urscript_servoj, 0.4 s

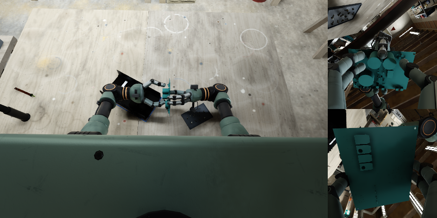R joints 12 1 53 93 -100 -157, 412 -14 201, -13 99 11, -66 -17 74, 100, tips 0 -59 146, 12 58 146, -12 58 147. L joints 13 1 51 91 -90 111, 440 12 170, 0 -100 0, 75 0 67, 62, tips 0 40 145, 12 -39 147, -12 -39 146. Torso joints 855. Base. Camera 109 0 830, 36 0 -93, 1 -100 0
servoj([0.2111, 0.0134, 0.9220, 1.6289, -1.7398, -2.7360]) # right
rq_move(53) # right
set_thumb([0.000, -0.059, 0.146]) # right
set_index([0.012, 0.058, 0.146]) # right
set_middle([-0.012, 0.058, 0.147]) # right
servoj([0.2203, 0.0159, 0.8853, 1.5871, -1.5788, 1.9455]) # left
rq_move(129) # left
set_thumb([0.000, 0.040, 0.145]) # left
set_index([0.012, -0.039, 0.147]) # left
set_middle([-0.012, -0.039, 0.146]) # left
set_torso([0.855])
set_base([0.000, 0.000, 0.0000])

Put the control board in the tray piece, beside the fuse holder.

rq_move(82) # right
set_thumb([0.000, -0.045, 0.148]) # right
set_index([0.012, 0.043, 0.147]) # right
set_middle([-0.012, 0.043, 0.148]) # right
servoj([0.2198, 0.0121, 0.8870, 1.5832, -1.5753, 1.9463]) # left
rq_move(142) # left
set_thumb([0.000, 0.036, 0.145]) # left
set_index([0.012, -0.035, 0.146]) # left
set_middle([-0.012, -0.035, 0.146]) # left
set_base([0.000, 0.000, -0.0001])
